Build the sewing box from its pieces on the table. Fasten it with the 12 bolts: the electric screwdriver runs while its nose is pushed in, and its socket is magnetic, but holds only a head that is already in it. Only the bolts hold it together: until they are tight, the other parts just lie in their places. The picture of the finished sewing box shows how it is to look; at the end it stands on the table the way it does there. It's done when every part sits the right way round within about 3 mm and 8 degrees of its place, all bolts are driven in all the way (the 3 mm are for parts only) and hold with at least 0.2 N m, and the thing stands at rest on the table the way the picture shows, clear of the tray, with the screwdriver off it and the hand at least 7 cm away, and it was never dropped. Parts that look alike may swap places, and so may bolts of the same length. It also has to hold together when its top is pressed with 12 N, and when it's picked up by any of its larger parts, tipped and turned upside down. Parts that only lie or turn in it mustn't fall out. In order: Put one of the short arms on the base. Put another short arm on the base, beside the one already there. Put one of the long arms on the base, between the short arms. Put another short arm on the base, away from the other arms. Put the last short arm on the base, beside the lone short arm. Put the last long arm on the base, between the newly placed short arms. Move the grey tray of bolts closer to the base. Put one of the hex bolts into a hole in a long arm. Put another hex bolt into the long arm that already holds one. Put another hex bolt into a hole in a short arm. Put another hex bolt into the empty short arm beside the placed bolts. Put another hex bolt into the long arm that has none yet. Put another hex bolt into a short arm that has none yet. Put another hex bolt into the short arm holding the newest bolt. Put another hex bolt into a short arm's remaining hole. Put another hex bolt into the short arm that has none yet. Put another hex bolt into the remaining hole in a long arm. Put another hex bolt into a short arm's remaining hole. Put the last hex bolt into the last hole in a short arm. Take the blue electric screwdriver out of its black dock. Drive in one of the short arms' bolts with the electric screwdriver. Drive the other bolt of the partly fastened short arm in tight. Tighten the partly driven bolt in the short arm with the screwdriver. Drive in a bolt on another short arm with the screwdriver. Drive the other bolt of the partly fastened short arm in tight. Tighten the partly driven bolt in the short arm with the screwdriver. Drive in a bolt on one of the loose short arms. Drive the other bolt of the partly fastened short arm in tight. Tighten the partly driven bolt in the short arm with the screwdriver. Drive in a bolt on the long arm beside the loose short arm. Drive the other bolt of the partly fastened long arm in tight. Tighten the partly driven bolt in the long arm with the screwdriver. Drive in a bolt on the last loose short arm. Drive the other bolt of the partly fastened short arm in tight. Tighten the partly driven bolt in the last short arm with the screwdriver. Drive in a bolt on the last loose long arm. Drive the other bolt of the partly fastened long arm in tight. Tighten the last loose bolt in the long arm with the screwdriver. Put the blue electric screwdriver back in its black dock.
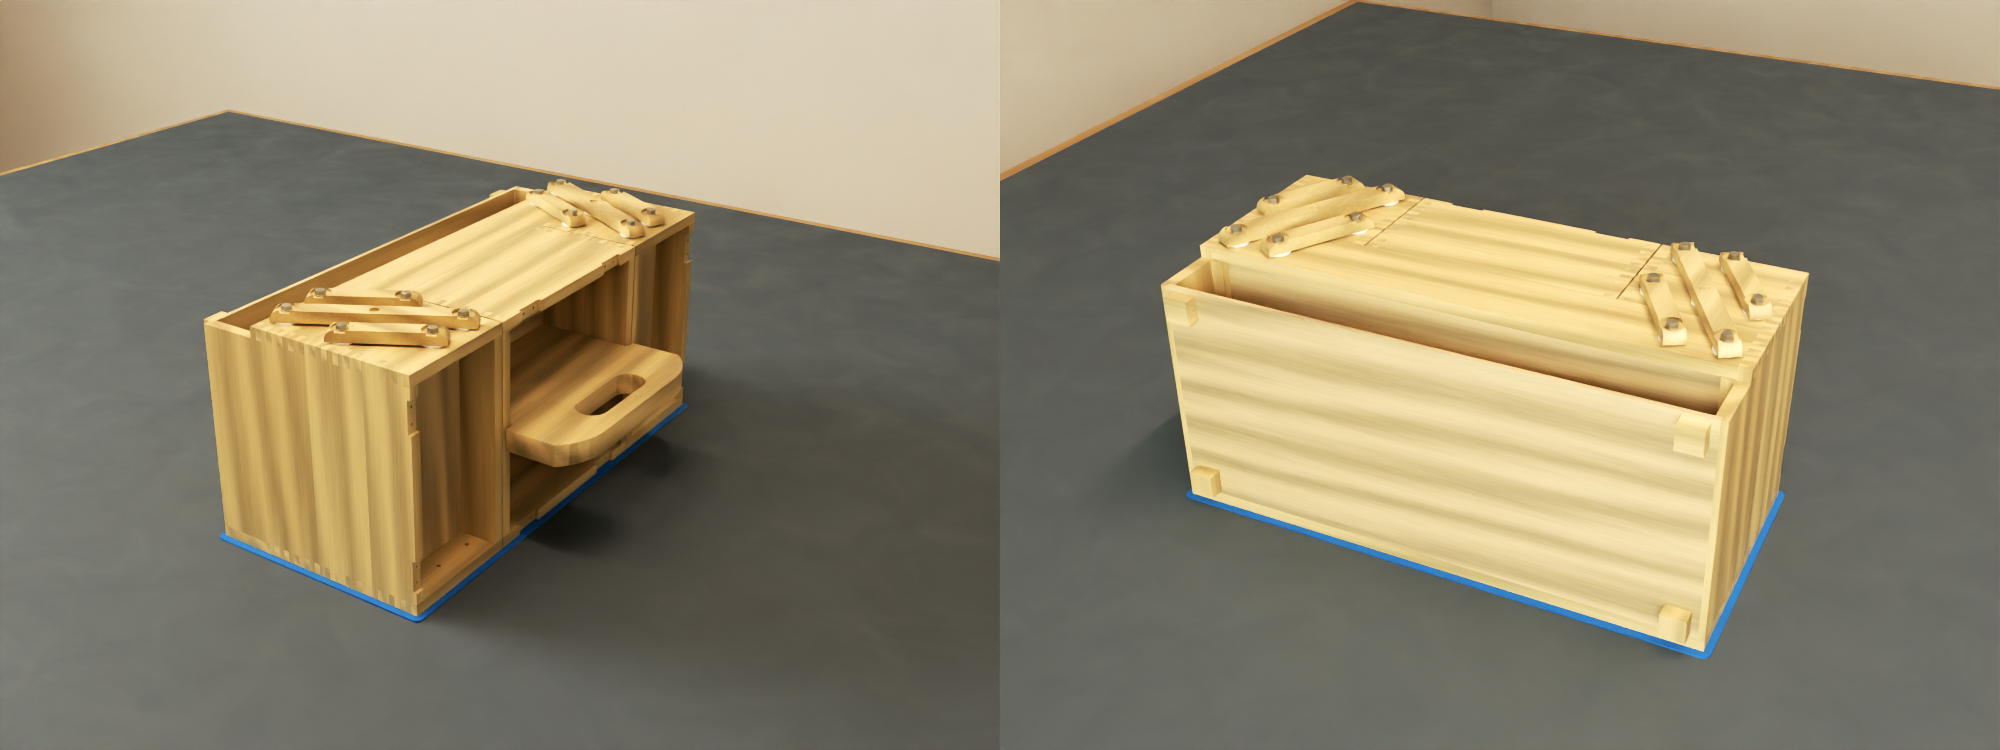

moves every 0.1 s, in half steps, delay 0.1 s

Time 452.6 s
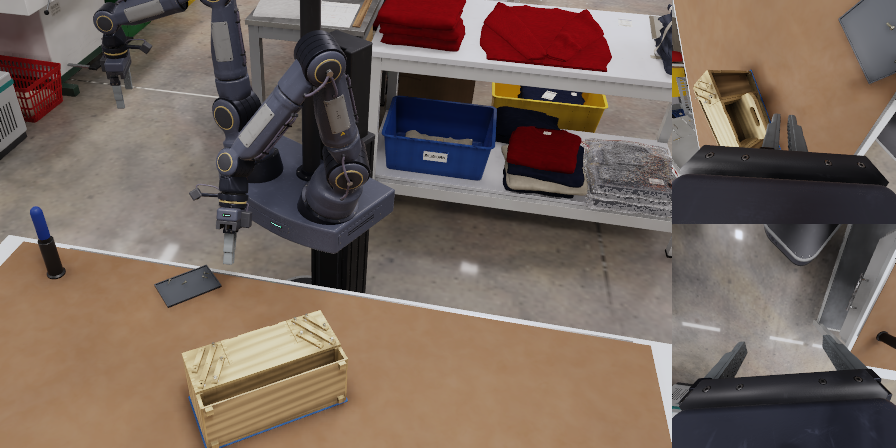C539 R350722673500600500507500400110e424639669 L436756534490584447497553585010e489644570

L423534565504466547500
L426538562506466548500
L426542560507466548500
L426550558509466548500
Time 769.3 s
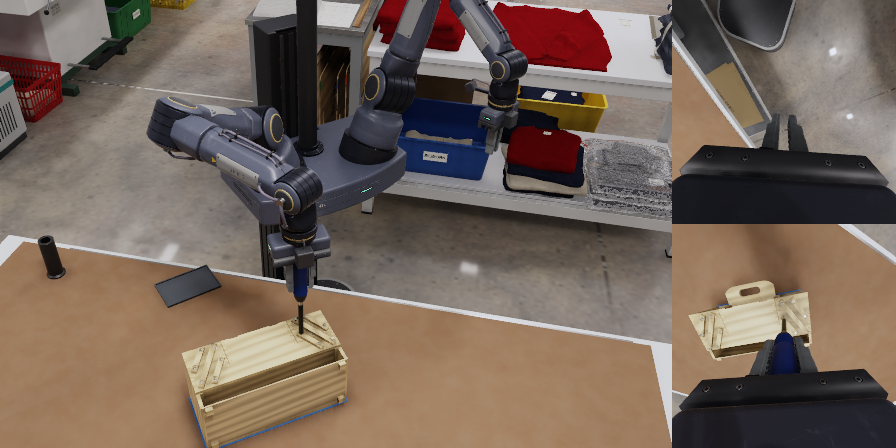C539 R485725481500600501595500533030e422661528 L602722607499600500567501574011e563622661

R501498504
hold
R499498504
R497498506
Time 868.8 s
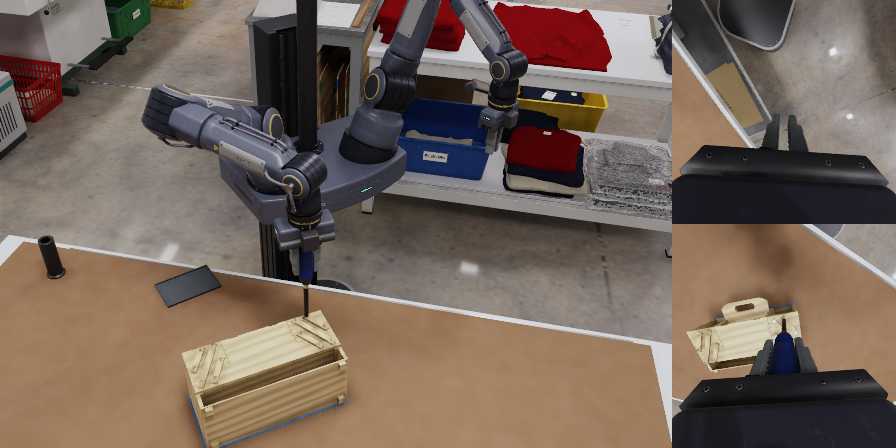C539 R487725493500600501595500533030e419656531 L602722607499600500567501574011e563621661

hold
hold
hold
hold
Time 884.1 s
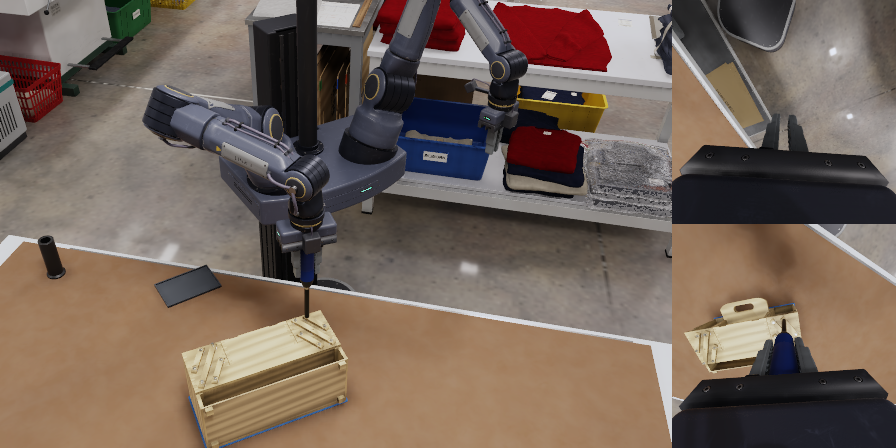C539 R487727494499600500595501533030e420656531 L602722607499600500567501574011e563622661

R498504500
R496500501
R496494501
R498488502
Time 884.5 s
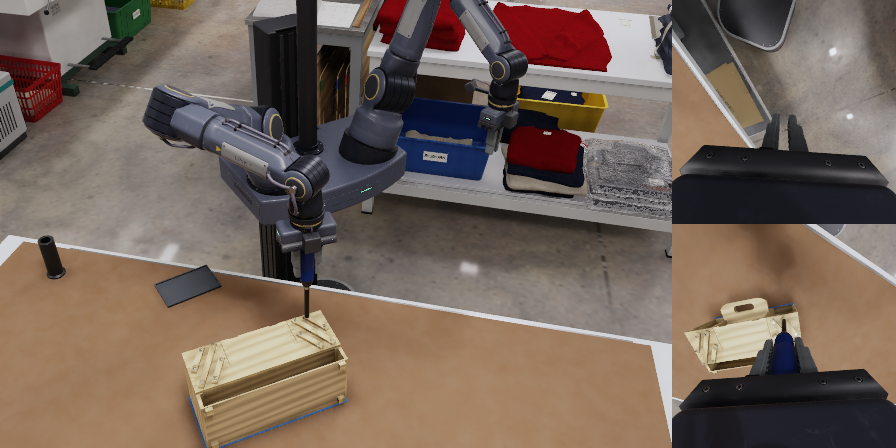C539 R487727494500600500595500533030e420656532 L602722607499600500567501574011e563622661

R498482502
R502472498
R511470494e511500494
R528480483
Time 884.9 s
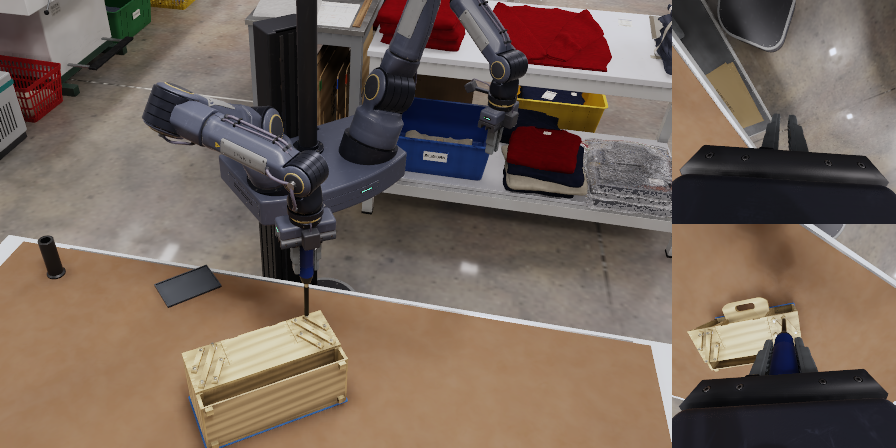C539 R487723493499600500595500533030e421655532 L602722607499600500567501574011e563622661

R539492475
R542498473
R532504479
R518508489
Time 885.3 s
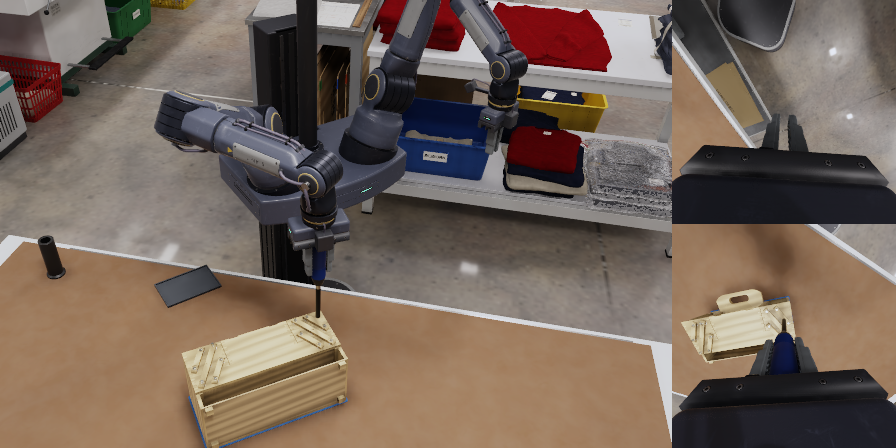C539 R494721488499600501595501533030e427657527 L602722607499600500567501574011e563622661

R507510497
R500508502
R499506504
hold
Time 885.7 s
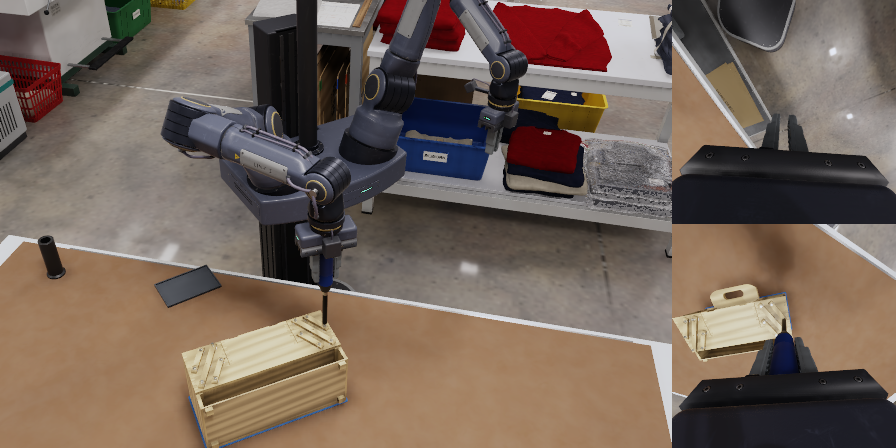C539 R497724487499600500595501533030e429659526 L602722607499600500567501574011e563622661

hold
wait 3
R498500502
R498504502
R498508502e497512493
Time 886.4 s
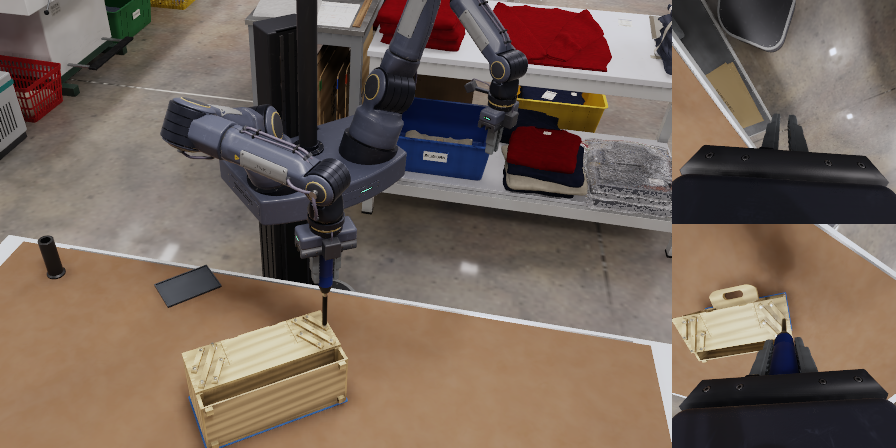C539 R497725487499600500595500533030e429659525 L602722607499600500567501574011e563622661

R500510502
R500510502
R500510502
R500510500
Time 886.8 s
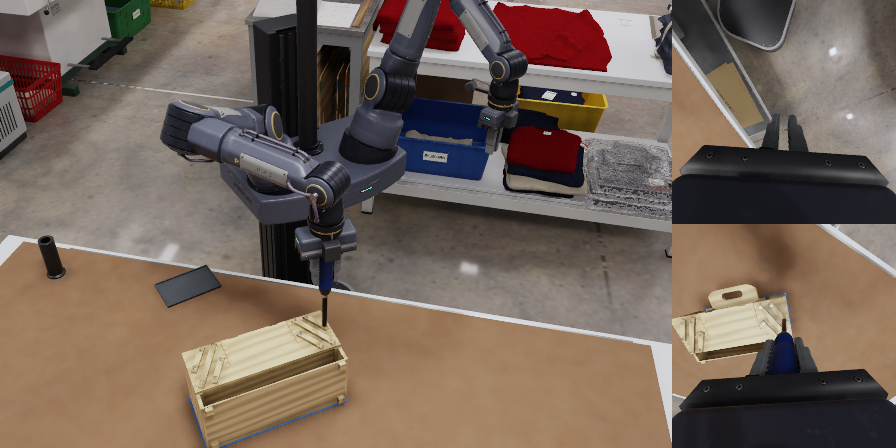C539 R497726487499600500595500533030e429661525 L602722607499600500567501574011e563621661

R498508502
R498506502
R498506502
hold
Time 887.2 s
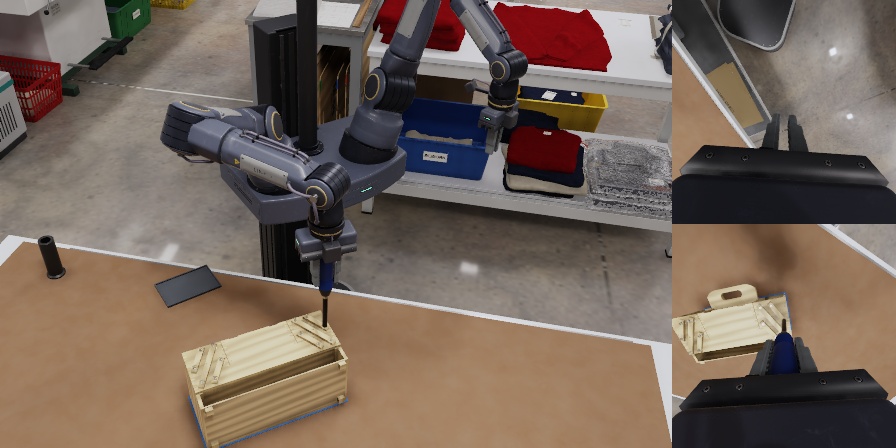C539 R497727487499600500595500533030e429661525 L602722607499600500567501574011e563622661

R498508502
hold
hold
hold
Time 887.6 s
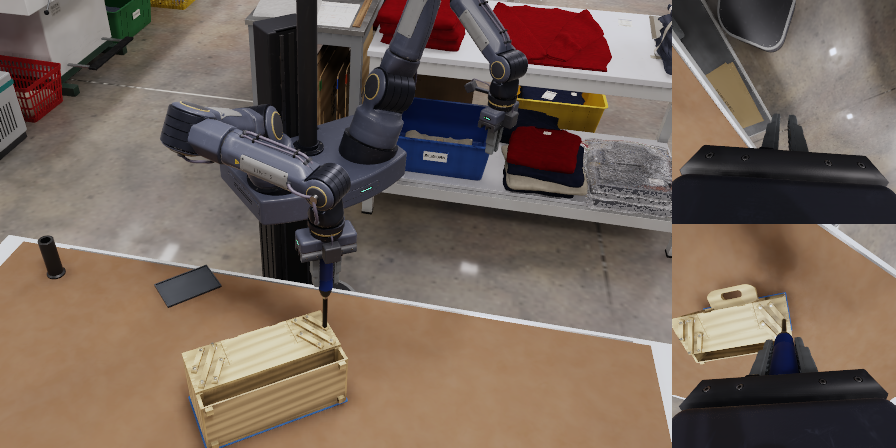C539 R497727487499600500595500533030e429661524 L602722607499600500567501574011e563622661

hold
R498508502
hold
hold
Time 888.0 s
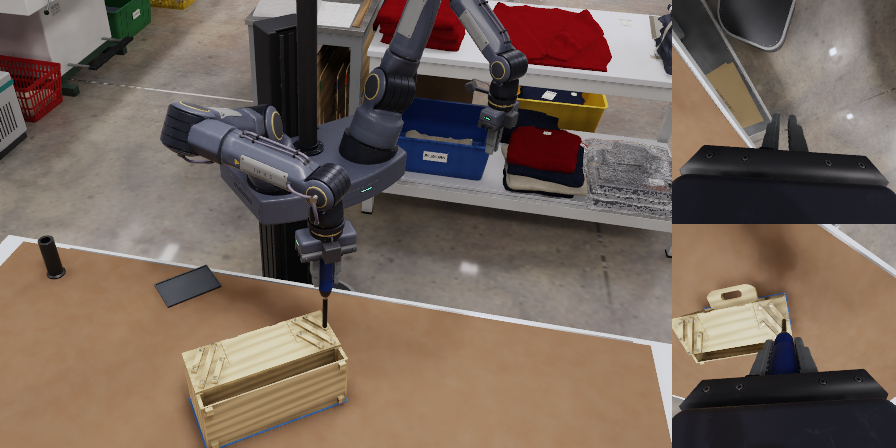C539 R497727487499600500594501533030e429661524 L602722607499600500567501574011e563622661

R498508502
hold
hold
R498508502
hold
hold
hold
hold
hold
hold
hold
hold
hold
hold
R498508502
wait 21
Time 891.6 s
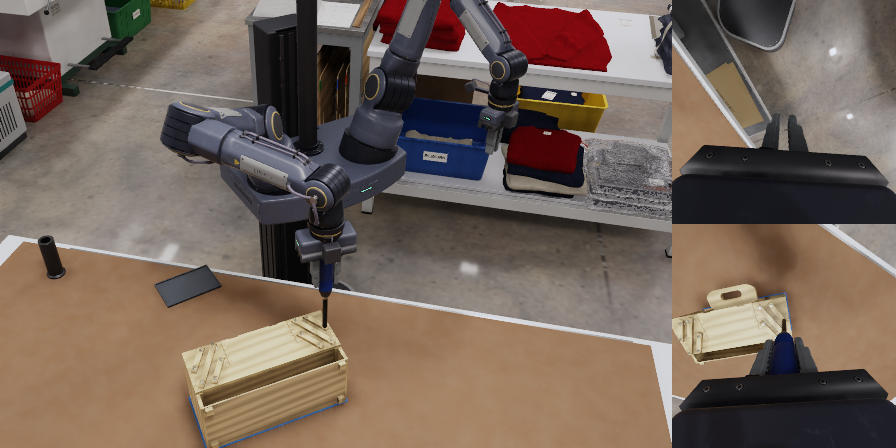C539 R497727487499600500595500533030e429661524 L602722607499600500567501574011e563622661

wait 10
R498506502
R498504502
R498500502
R498494502
R496484499
R494472499
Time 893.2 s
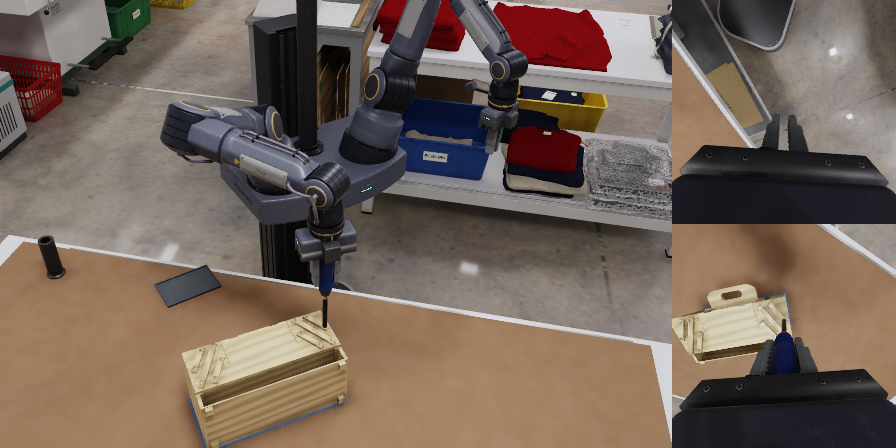C539 R497726487500600500595500533030e429661525 L602722607499600500567501574011e563622661

R489456494498502500500
R478454488498506500500
R463458479500508500500
R447462466500512500500e482496509
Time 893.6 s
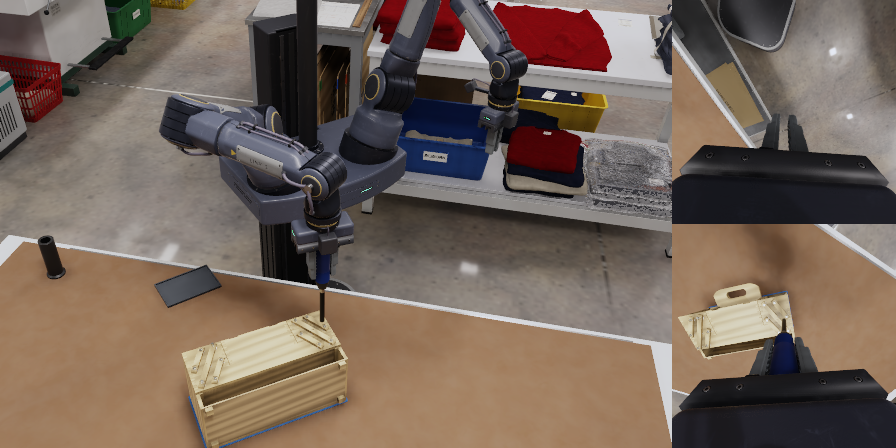C539 R493718484500600500595500530030e428657528 L602722607499600500567501574011e563622661

R437468458500514500500
R427476452500514500500
R424482449500514500500
R422490449500516502500e482510501
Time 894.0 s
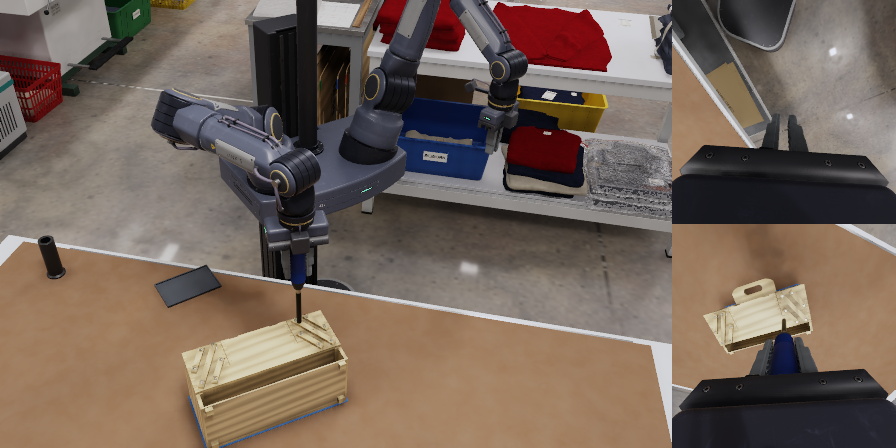C539 R482713476500600500598500522030e424656529 L602722607499600500567501574011e563622661

R420494449500516502500
R423496451500514500500
R425500452498514500500
R423504451498516500500e494524491
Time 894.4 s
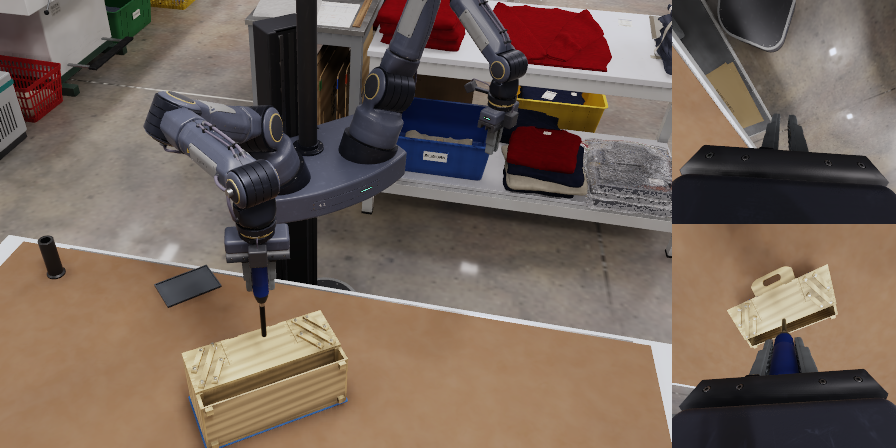C539 R463712464500600501600500510030e420659529 L602722607499600500567501574011e563621661

R425506452500516502500
R425508452500516502500
R429514453498514500500
R438522460498512500500
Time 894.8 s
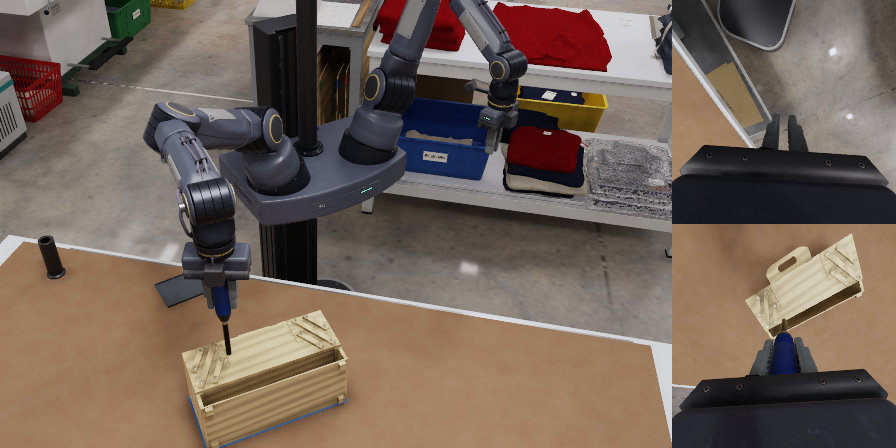C539 R447714453500600501600500498030e421665526 L602722607499600500567501574011e563622661

R449526468500510502500
R467522480500508502500
R482516489
R492508497
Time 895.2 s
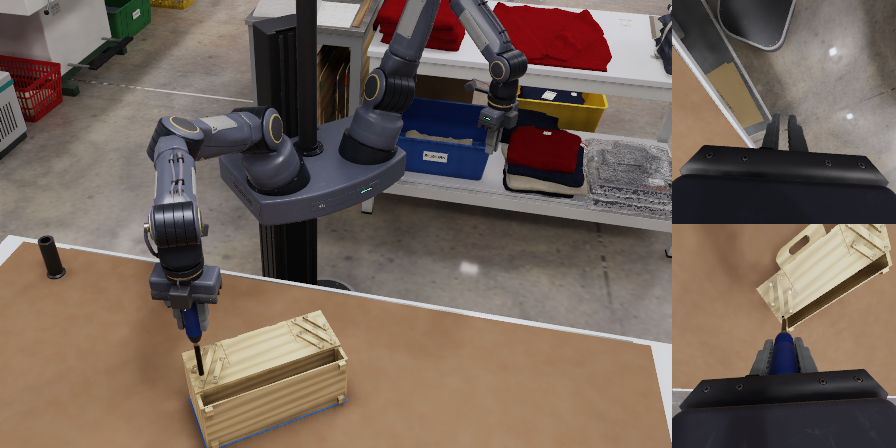C539 R438719447500600501600500491030e422670523 L602722607499600500567501574011e563622661

hold
hold
hold
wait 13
R505498507
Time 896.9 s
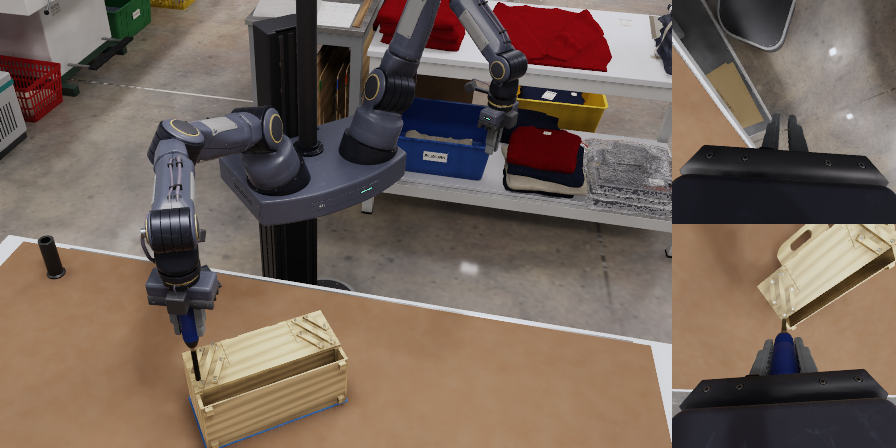C539 R437720446500600500600500491030e422670523 L602722607499600500567501574011e563622661

R512498514
R524498525e482492511
R537500533
R542502536
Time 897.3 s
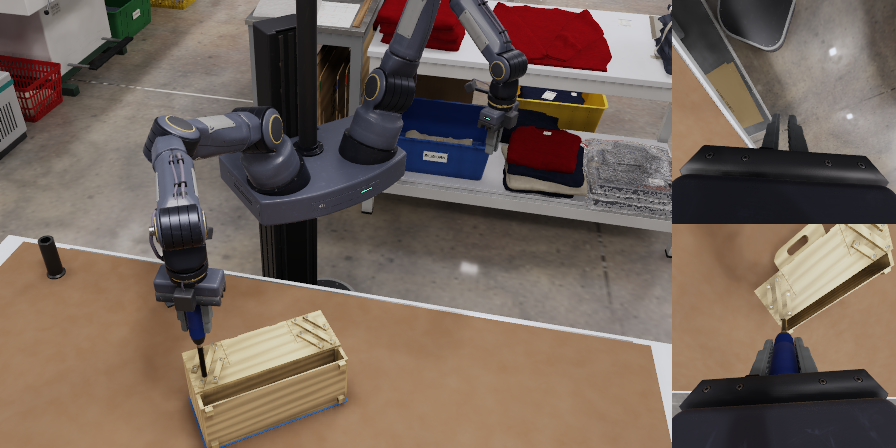C539 R442721450499600500600501491030e419668525 L602722607499600500567501574011e563622661

R540506536
R530512526
R518520515
R507520507
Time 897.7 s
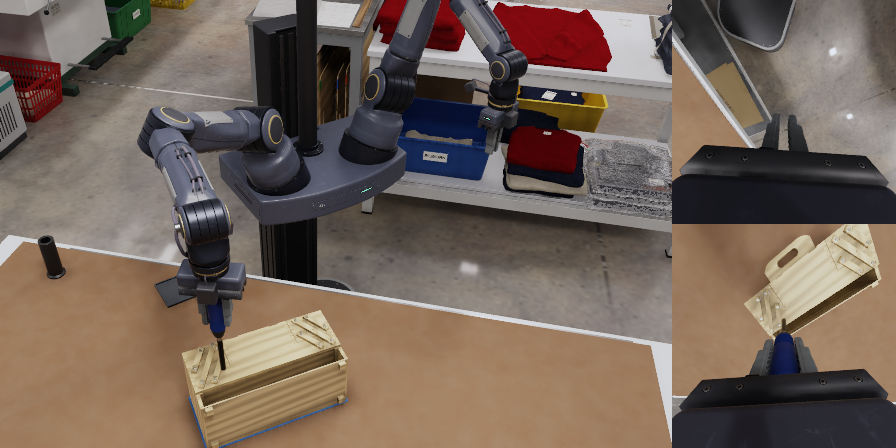C539 R448724455499600500600501491030e417666527 L602722607499600500567501574011e563622661

R501518504
R499512504
R499506504
hold
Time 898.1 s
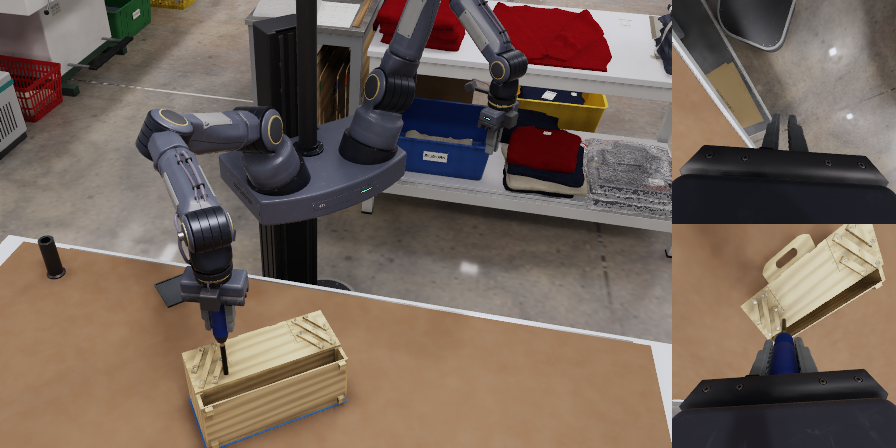C539 R448728456500600501600500491030e416667527 L602722607499600500567501574011e563622661

R502498502
R502498502
hold
hold
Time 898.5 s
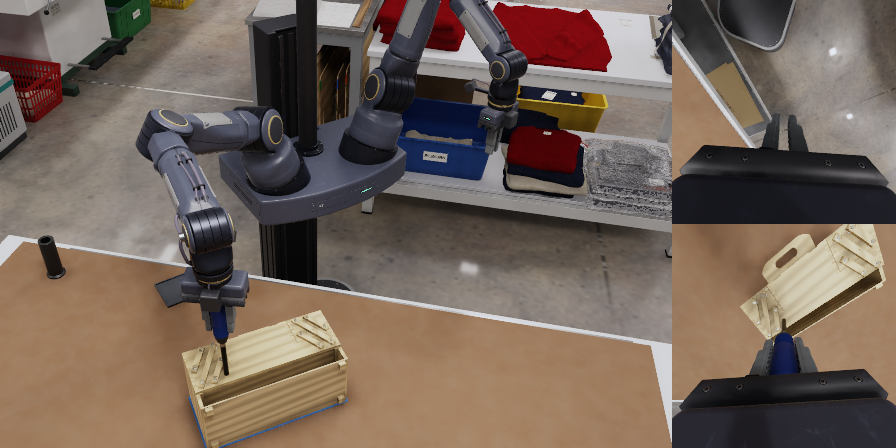C539 R449728455500600500600500491030e416667527 L602722607499600500567501574011e563622661

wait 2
R500496502
R500490502
R499482504
R499468504
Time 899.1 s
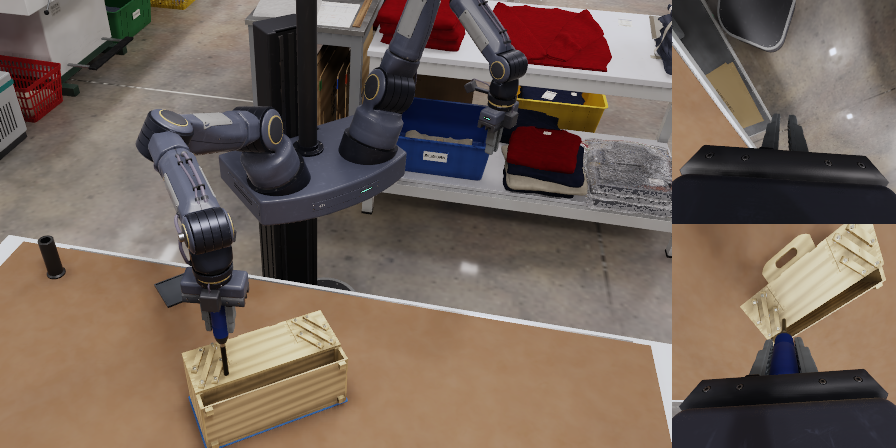C539 R449727455500600501600500491030e417667527 L602722607499600500567501574011e563622661

R494464501498500498500e498496502
R480470496497500493500
R461484491496502487500
R448494486495502483500
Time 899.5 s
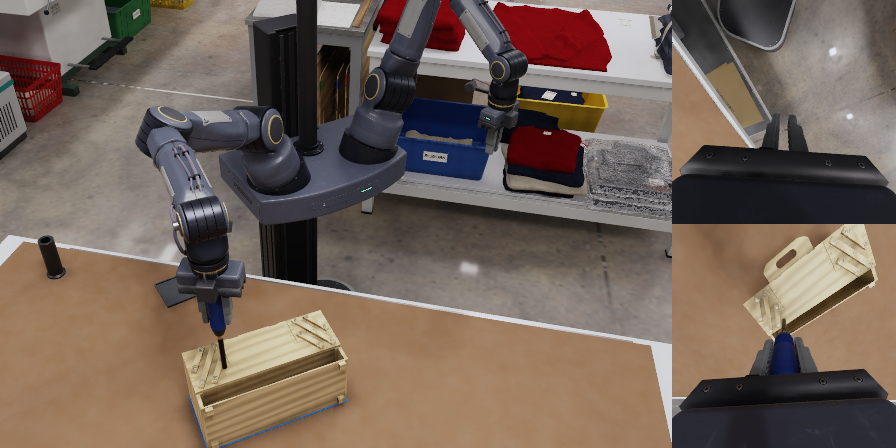C539 R446722455503600499600497491030e414666528 L602722607499600500567501574011e563621661

R442498485491500480500
R444500486491500482500
R451502489493500484500
R470508495
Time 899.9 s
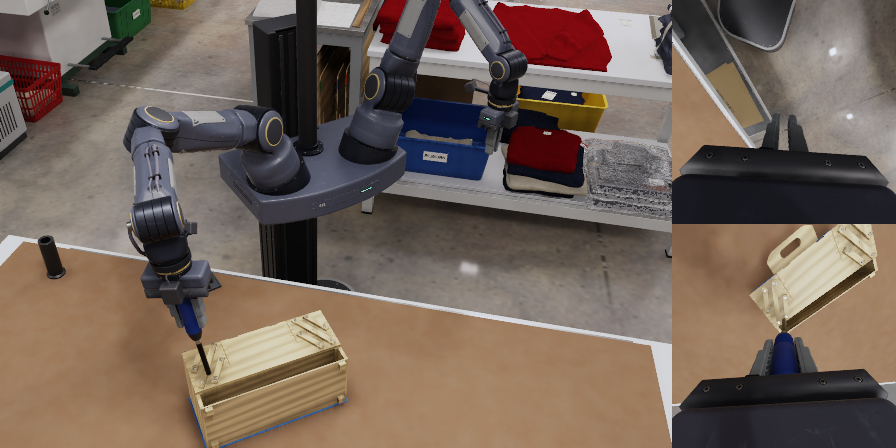C539 R434722451516598494598483491030e407669532 L602722607499600500567501574011e563621661

R487510502499500496500
R497506504
R499502504
hold
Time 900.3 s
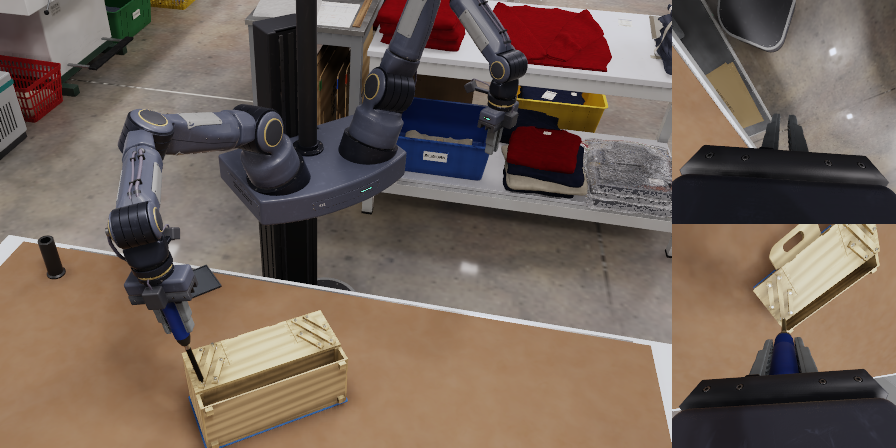C539 R431724451520598493598480491030e405670532 L602722607499600500567501574011e563621661

hold
R500496502
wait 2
R501498504
R501500504
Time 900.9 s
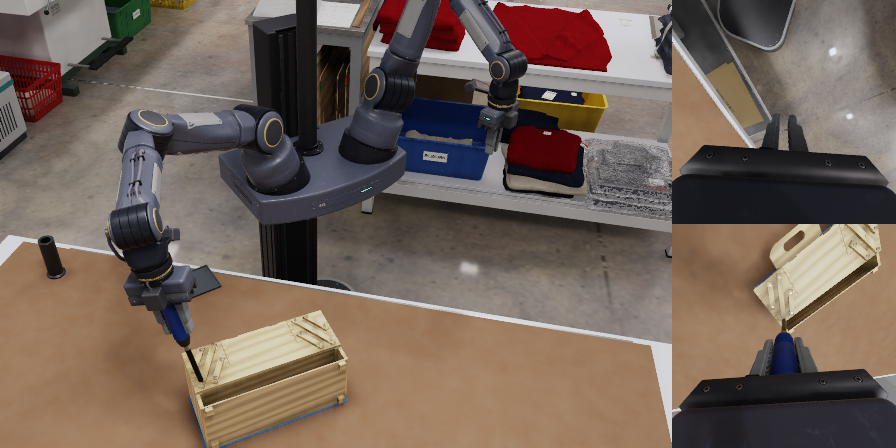C539 R431725451520598493598480491030e405670532 L602722607499600500567501574011e563621661

R502500502
R502500502
R502498502500500502500
R502498502501500504500
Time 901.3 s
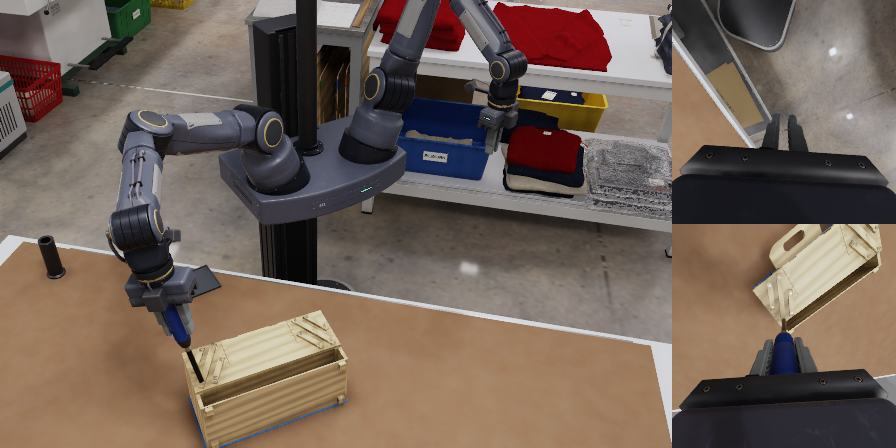C539 R431725451520598493598480491030e405670532 L602722607499600500567501574011e563621661

R506496501503500507500
R511496498504500509500
R515496495504500513500
R517494495505500515500
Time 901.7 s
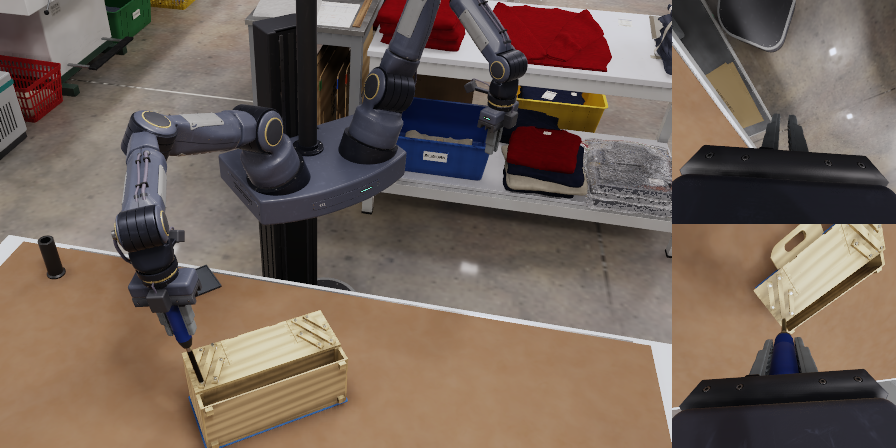C539 R433725450514599495599485491030e410670529 L602722607499600500567501574011e563621661

R517496497505500515500
R515496497503500515500
R513496498502500513500
R510496500501496508500
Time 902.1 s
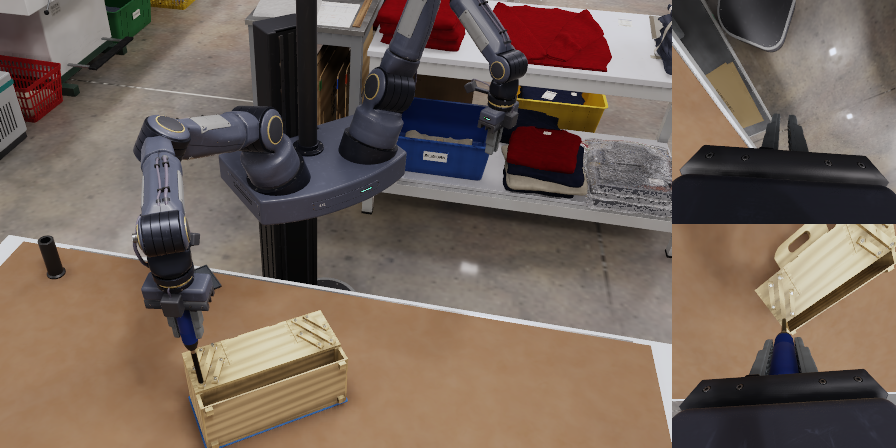C539 R436725448503600499600497491030e417670525 L602722607499600500567501574011e563621661

R506496501501462504500e510512492
R502496502500422502500
R499496504500400500500
R499496504500404500500
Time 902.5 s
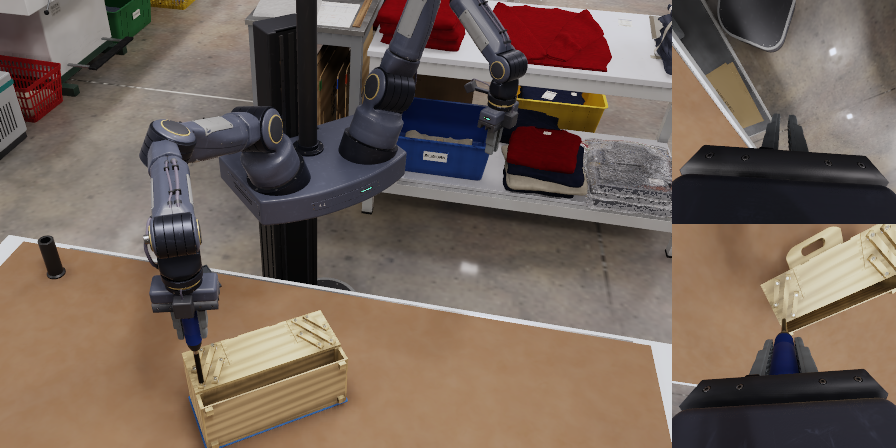C539 R437725448500600500596500527030e418671524 L602722607499600500567501574011e563621661

R502496502500470500500
R502496502500550502500e502502498
R501496504500596500500
R499498504500604500500
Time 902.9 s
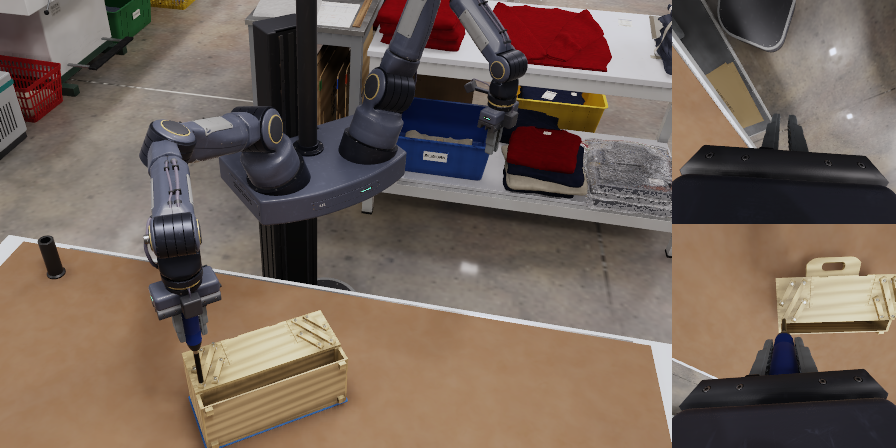C539 R437725448500600500596500530030e418671524 L602722607499600500567501574011e563621661

R500496502500604500500
R500496502500604500500e504496501
R499496504500602500500
R501498504500594500500
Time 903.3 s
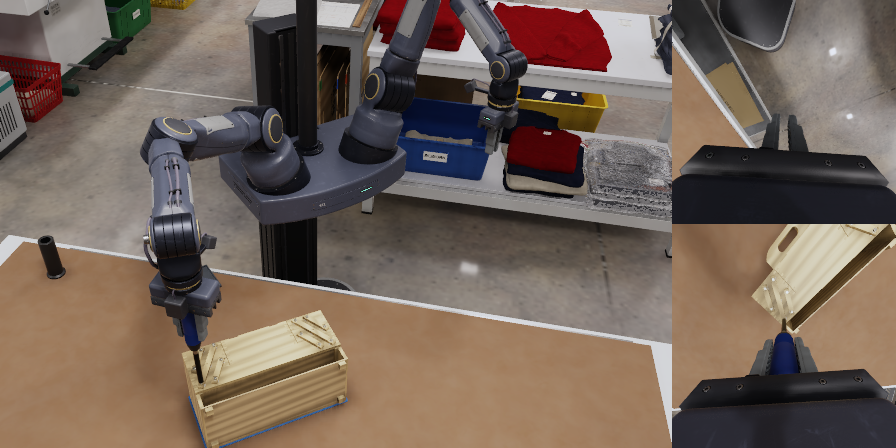C539 R437725448500600500589500455030e418670524 L602722607499600500567501574011e563621661

R501498504500528500500
R501498504500448500500e498508498
R502498502500404500500
R500498502500400500500
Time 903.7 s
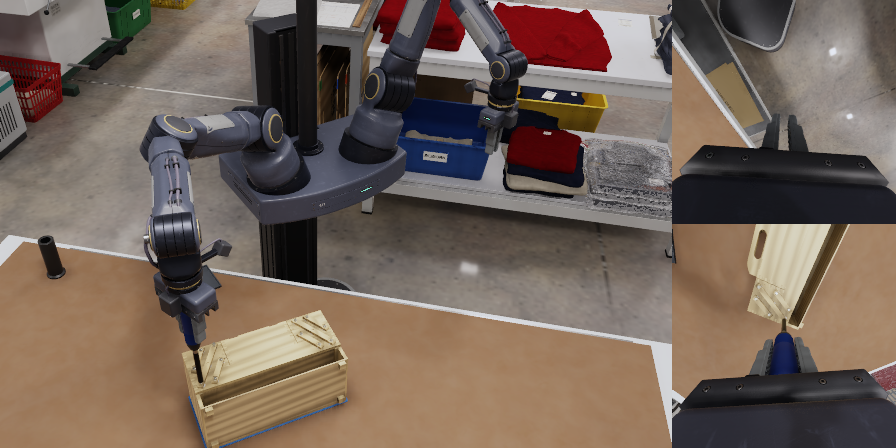C539 R437725448500600501589500454030e418670524 L602722607499600500567501574011e563621661

R500498502498436500500
R499498504498474500500
R499498504500496500500
hold
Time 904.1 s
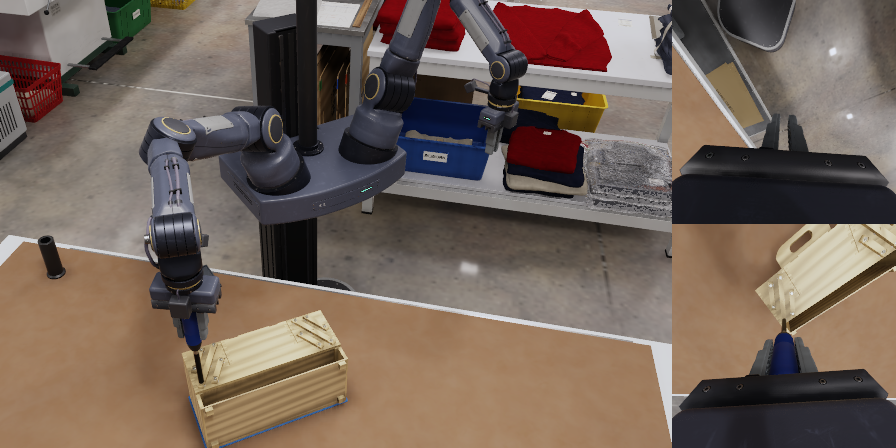C539 R437725448500600500600500491030e418670524 L602722607499600500567501574011e563621661

hold
hold
hold
hold
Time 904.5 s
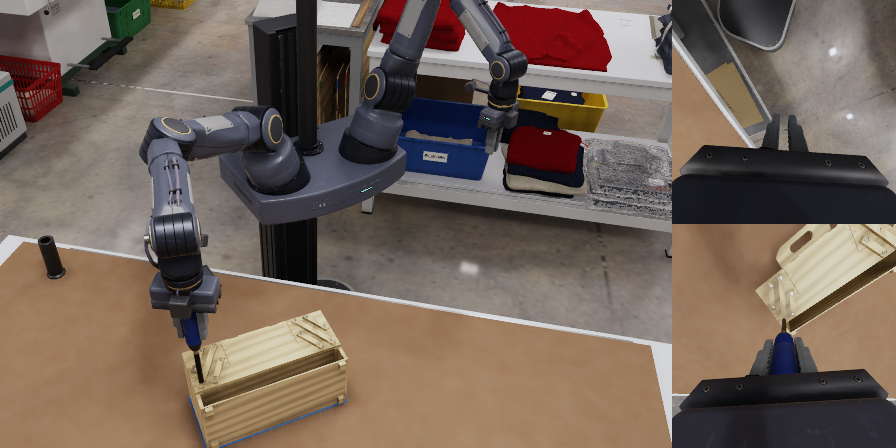C539 R437725448500600500600500491030e418670524 L602722607499600500567501574011e563621661

hold
hold
hold
R499498504
